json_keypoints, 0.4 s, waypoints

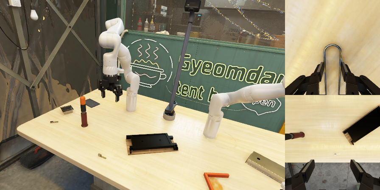R 485 -245 1070, 0 0 -100, 0 100 0, 85. L 511 681 791, 0 0 -100, -83 -56 0, 44. Camera 1173 251 1484, -83 -36 -42, -43 90 8
{"right": {"points": [485.3, -244.5, 1189.6, 485.1, -297.2, 1069.6, 485.1, -191.9, 1069.6]}, "left": {"points": [510.5, 680.8, 910.8, 484.4, 662.7, 790.8, 537.3, 698.4, 790.9]}}

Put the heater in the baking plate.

{"right": {"points": [485.2, -244.6, 1189.7, 485.1, -297.3, 1069.7, 485.1, -192.0, 1069.6]}, "left": {"points": [489.1, 522.3, 937.7, 466.9, 506.8, 817.6, 511.9, 537.7, 817.7]}}
